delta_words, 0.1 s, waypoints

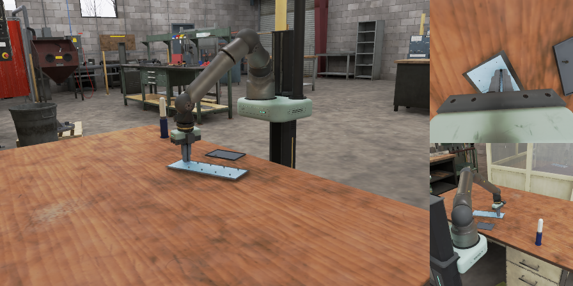R -127 425 1358, -3 100 9, 84 -2 55, 5. Base. Camera 1209, -1 26 97, 100 3 0

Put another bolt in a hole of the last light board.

R left 3 down 2 near 1 cw 19 close 1 B500500500
